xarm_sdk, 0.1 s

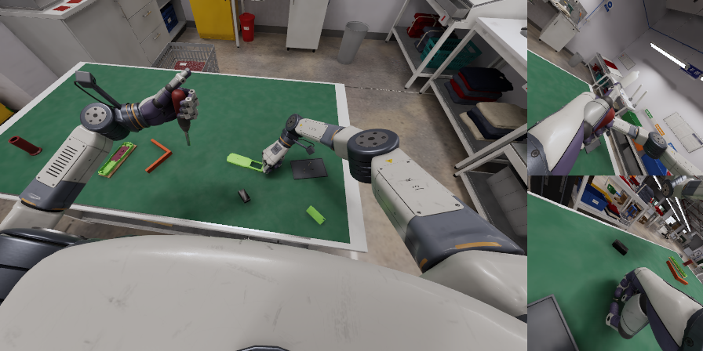R 528 35 -5, -4 7 -100, -69 71 8, 4, tips 18 33 105, 18 61 108, 7 43 74, -10 40 65, -21 39 59. L 447 219 371, -16 -99 0, -99 16 0, 0, tips 65 -96 79, 21 -39 81, 5 -35 75, -11 -28 64, -28 -42 74. Base. Head 9 60. Camera 116 10 658, 49 8 -87, 15 -99 0
right.set_servo_cartesian([528.0, 35.0, -4.6, 175.3, 1.1, -135.9])
right.set_gripper_position(32)
right.move_thumb(17.6, 33.3, 105.2)
right.move_index(18.1, 60.6, 107.5)
right.move_middle(6.6, 43.3, 73.8)
right.move_ring(-10.3, 40.1, 65.3)
right.move_little(-21.5, 38.8, 59.5)
left.set_servo_cartesian([447.2, 218.6, 371.2, 82.1, -89.8, -1.6])
left.set_gripper_position(0)
left.move_thumb(64.5, -96.4, 79.0)
left.move_index(21.4, -39.2, 80.7)
left.move_middle(4.7, -34.6, 74.5)
left.move_ring(-11.2, -28.4, 64.3)
left.move_little(-28.0, -41.8, 74.3)
base.move(0.0, 0.0, 0.0)
head.move(8.6, 60.0)

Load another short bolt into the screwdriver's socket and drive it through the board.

right.set_servo_cartesian([527.1, 35.7, -6.5, 175.1, 1.0, -135.8])
right.set_gripper_position(0)
right.move_thumb(17.7, 40.3, 103.2)
right.move_index(19.1, 53.6, 104.5)
right.move_middle(6.6, 43.3, 71.0)
right.move_ring(-10.3, 39.9, 62.6)
right.move_little(-20.5, 38.8, 56.7)
left.set_servo_cartesian([447.5, 218.8, 371.5, 138.5, -89.6, -57.9])
left.move_thumb(64.2, -95.9, 79.9)
left.move_index(21.7, -39.3, 75.9)
left.move_middle(4.8, -36.0, 70.0)
left.move_ring(-11.2, -29.6, 60.7)
left.move_little(-28.0, -41.8, 72.8)
base.move(0.0, 0.2, 0.0)
head.move(8.5, 60.0)
